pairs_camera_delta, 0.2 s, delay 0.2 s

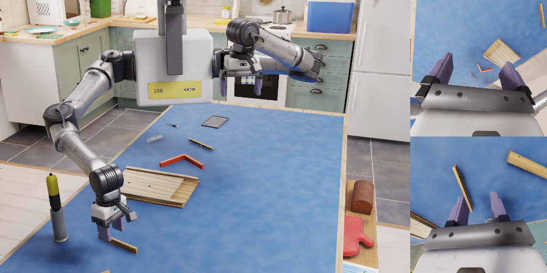R -274 276 1299, 0 91 41, -51 35 -78, 45. L 105 -138 1329, -1 91 41, -99 5 -13, 94. Base. Camera 877, 0 -91 -41

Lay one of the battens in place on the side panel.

R: position x=+26 y=+17 z=+22 rotation rx=+0.0 ry=+0.3 rz=+0.1 grip=-30 | L: position x=+0 y=+0 z=+0 | base forward=+0 left=+0 turn_left=+0.0
